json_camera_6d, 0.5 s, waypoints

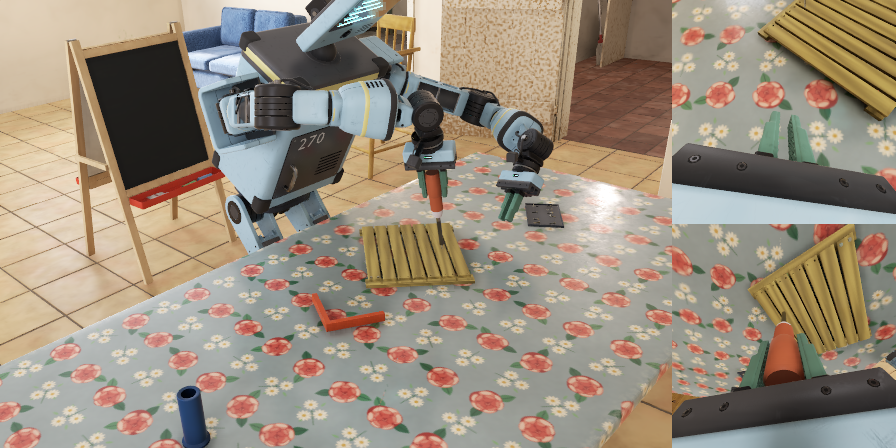R 227 -75 1519, 20 79 58, -95 1 31, 34. L 444 -20 1722, -40 91 -13, -54 -12 83, 12. Base. Camera 810, -4 -90 -43
{"right": {"position": [0.227, -0.075, 1.519], "rotation": [-0.234, 0.612, -0.755, -0.952, 0.012, 0.306], "gripper": 0.034}, "left": {"position": [0.444, -0.020, 1.722], "rotation": [-0.738, -0.408, -0.538, -0.541, -0.119, 0.833], "gripper": 0.012}, "base": [0.000, 0.000, 0.000]}

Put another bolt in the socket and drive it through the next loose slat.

{"right": {"position": [0.153, -0.043, 1.509], "rotation": [-0.261, 0.437, -0.861, -0.964, -0.077, 0.254], "gripper": 0.000}, "left": {"position": [0.540, -0.040, 1.794], "rotation": [-0.982, -0.147, -0.121, -0.090, -0.206, 0.975], "gripper": 0.006}, "base": [0.000, 0.000, 0.000]}
